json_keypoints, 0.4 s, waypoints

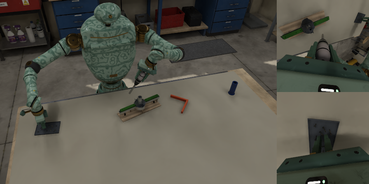R 481 -515 29, 0 -1 -100, -99 -17 0, 11. L 466 118 265, -13 -45 -88, -23 -85 47, 36. Base. Camera 1556 -194 1159, -72 20 -66, 27 96 0
{"right": {"points": [480.3, -514.1, 148.9, 496.2, -512.3, 28.9, 465.1, -517.7, 28.9]}, "left": {"points": [481.9, 172.0, 371.1, 459.8, 94.3, 278.0, 473.0, 142.3, 251.8]}, "base": [0.0, 0.0, 0.000]}

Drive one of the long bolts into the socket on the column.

{"right": {"points": [480.1, -514.6, 140.3, 495.8, -511.7, 20.3, 465.2, -519.0, 20.2]}, "left": {"points": [481.4, 172.3, 372.1, 461.1, 98.7, 276.7, 471.7, 138.2, 255.1]}, "base": [0.0, -0.5, 0.000]}
